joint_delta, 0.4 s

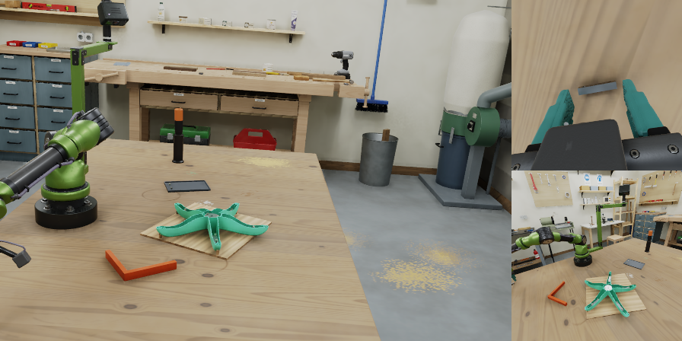R joints 52 65 -61 76 26 66 23, -14 -550 37, -28 -15 -95, -48 88 1, 62. Camera 527 -1404 626, 1 95 -30, 100 2 7

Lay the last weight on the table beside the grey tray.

R547502544479515526464500
